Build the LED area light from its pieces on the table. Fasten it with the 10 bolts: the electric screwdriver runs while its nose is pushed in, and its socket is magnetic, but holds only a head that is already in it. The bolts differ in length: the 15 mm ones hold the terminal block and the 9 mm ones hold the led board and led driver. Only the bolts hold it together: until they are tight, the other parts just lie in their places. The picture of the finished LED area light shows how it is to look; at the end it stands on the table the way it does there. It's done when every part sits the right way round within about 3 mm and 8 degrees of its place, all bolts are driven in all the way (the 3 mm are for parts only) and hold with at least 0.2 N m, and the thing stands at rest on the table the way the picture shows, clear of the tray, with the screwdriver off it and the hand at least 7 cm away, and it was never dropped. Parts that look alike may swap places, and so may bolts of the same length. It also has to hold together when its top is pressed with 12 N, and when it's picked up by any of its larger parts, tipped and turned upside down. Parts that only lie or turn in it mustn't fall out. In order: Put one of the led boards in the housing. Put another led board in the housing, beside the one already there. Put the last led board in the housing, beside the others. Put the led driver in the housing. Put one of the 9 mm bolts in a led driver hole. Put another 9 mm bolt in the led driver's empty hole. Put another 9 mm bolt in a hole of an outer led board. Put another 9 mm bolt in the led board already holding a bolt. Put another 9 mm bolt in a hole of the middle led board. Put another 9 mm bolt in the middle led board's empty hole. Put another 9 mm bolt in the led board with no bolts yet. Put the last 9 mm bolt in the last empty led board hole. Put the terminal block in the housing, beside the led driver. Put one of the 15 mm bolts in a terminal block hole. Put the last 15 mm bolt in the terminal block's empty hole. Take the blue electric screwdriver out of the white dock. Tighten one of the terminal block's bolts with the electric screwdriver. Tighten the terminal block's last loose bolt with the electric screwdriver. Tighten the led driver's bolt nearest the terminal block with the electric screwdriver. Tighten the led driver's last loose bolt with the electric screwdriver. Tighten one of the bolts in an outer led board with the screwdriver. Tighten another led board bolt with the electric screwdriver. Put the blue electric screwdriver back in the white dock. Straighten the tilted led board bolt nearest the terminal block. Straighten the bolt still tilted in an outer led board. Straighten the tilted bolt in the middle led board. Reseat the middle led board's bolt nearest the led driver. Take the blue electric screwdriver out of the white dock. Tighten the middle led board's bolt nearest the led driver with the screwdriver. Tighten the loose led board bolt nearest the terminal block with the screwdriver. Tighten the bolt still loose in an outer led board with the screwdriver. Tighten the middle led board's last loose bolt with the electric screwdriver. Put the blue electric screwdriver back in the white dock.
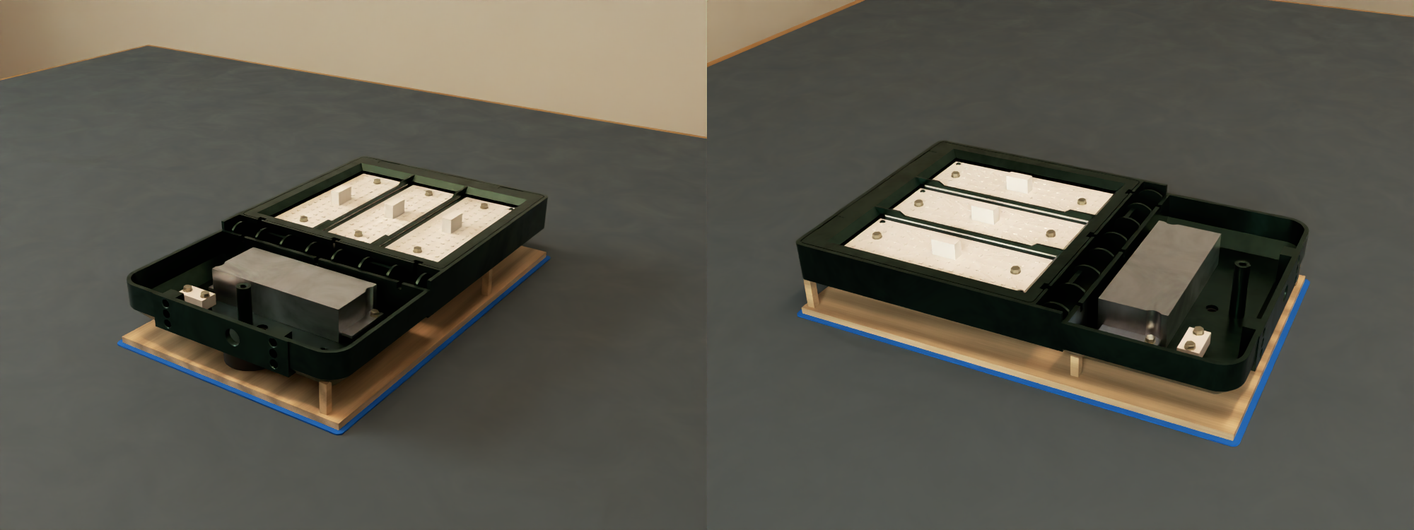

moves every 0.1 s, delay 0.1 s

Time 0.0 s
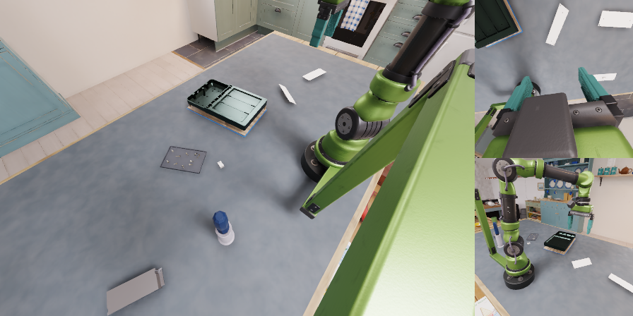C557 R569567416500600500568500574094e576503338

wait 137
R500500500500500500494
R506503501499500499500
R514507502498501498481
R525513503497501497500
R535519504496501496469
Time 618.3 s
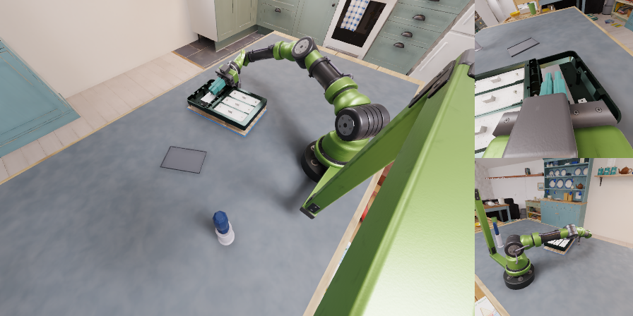C557 R470619421434529430427500568006e557573408

hold
hold
hold
hold
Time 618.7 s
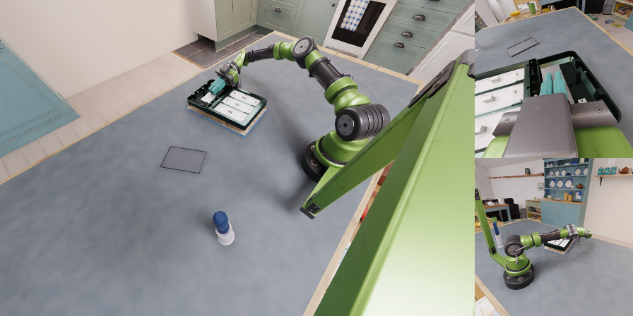C557 R470619421434529430427500568006e557573408

hold
R500498500503500497500
R500495500507500493500
R499490499513500489500
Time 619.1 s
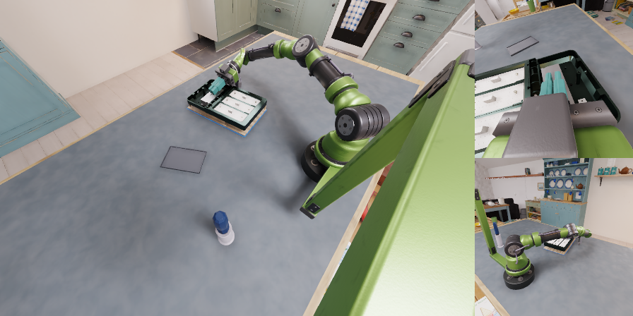C557 R470619421435533431427500568006e557572408

R497488498518500484500
R498489500521499481500
R499492504523499481500
R499495509524498481500
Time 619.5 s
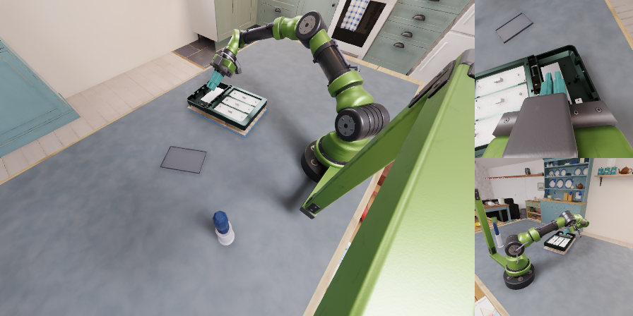C557 R469614421448564444427500568006e554555403

R498496513525497482500
R497497515525496482500
R497498516524496482500
R497499516524495481500
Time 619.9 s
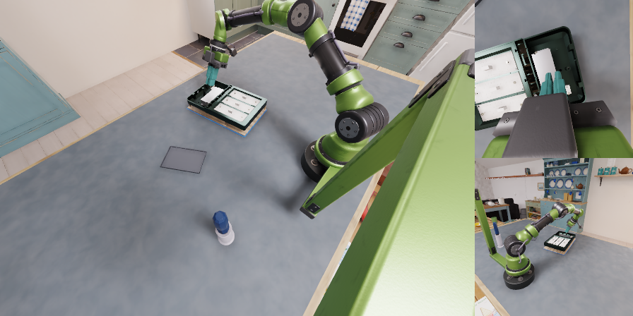C557 R468613426472591471423497564006e543545394

R497500516524495481500
R498505515521496482500
R499511513517497485500
R500516508512497489500
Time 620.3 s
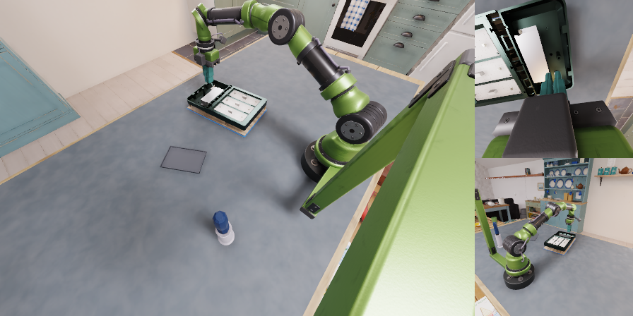C557 R467614433499600501418499558006e530546385

R500516504
R500512501502500499500
R500506500
hold
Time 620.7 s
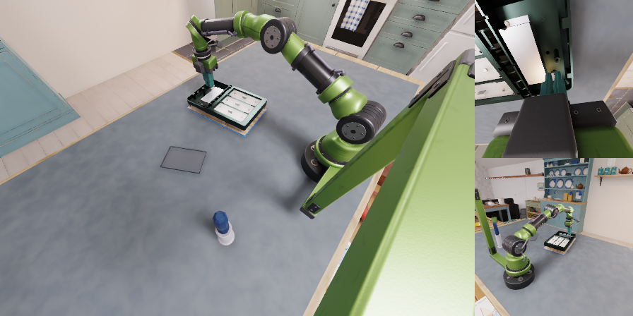C557 R468620435507599509417500556006e525550383

hold
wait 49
R500502500
R500504500
R500505499
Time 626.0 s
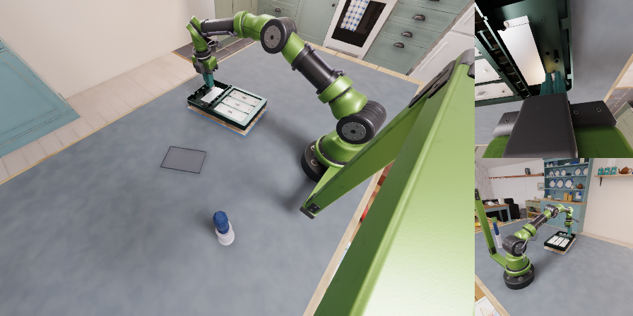C557 R467620435506599509417500556006e525550383

R500505499
R500505500
R501504500
R501503500
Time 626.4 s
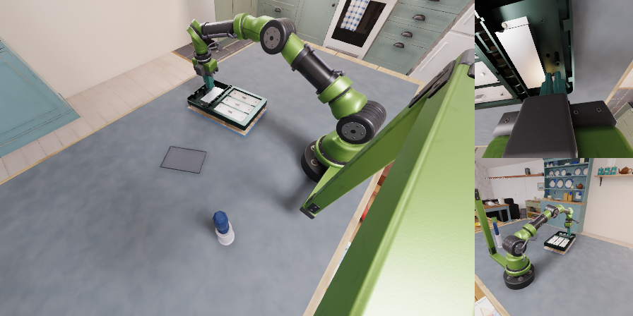C557 R468623434506599509417500556006e525551383

R500502500
R500502500
hold
R500501500
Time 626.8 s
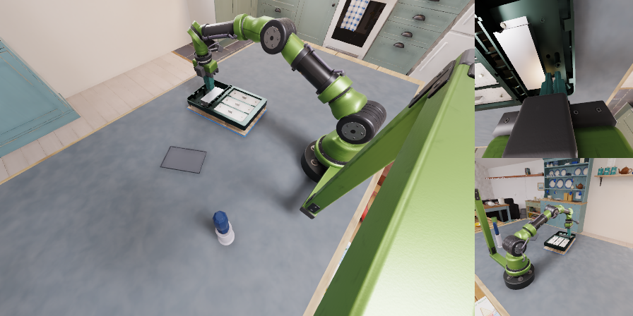C557 R468623434506599509417500556006e525551383

R500501500
R500502500
R499503500
R499504500
R500504500
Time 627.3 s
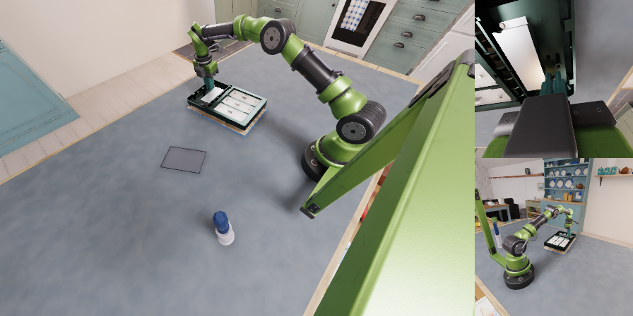C557 R468624434506599509417500556006e525551383

R500503500
hold
hold
hold
